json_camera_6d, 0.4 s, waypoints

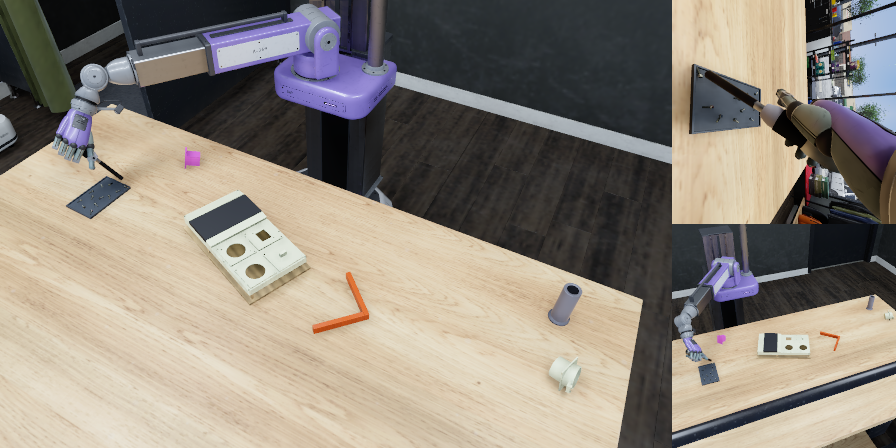R -725 -177 1458, -57 65 51, 20 70 -68, 0, tips 64 97 79, 21 44 87, 5 36 81, -11 34 77, -28 38 73. Base. Camera 1021, 1 -71 -71
{"arm": {"position": [-0.725, -0.177, 1.458], "rotation": [0.798, 0.289, 0.528, 0.196, 0.704, -0.682], "gripper": 0.000, "thumb": [0.064, 0.097, 0.079], "index": [0.021, 0.044, 0.087], "middle": [0.005, 0.036, 0.081], "ring": [-0.011, 0.034, 0.077], "little": [-0.028, 0.038, 0.073]}, "base": [0.000, 0.000, 0.000]}

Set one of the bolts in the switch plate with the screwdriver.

{"arm": {"position": [-0.694, -0.186, 1.432], "rotation": [0.618, 0.362, 0.698, 0.316, 0.698, -0.643], "gripper": 0.000, "thumb": [0.064, 0.096, 0.079], "index": [0.021, 0.043, 0.083], "middle": [0.005, 0.035, 0.077], "ring": [-0.011, 0.033, 0.073], "little": [-0.028, 0.039, 0.072]}, "base": [0.000, 0.000, 0.000]}
